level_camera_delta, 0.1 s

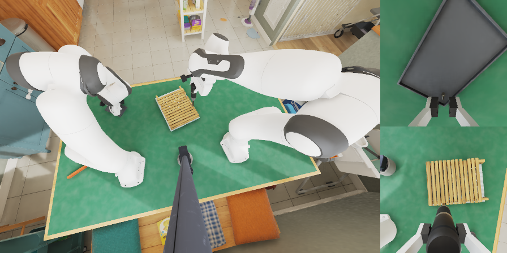R 21 601 478, -37 92 -15, -39 -1 92, 36. L -538 853 498, 0 100 0, -20 0 98, 15. Camera 887, 0 93 36, 100 0 0

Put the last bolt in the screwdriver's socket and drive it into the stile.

R500499500500500500464 L501510500500499500497
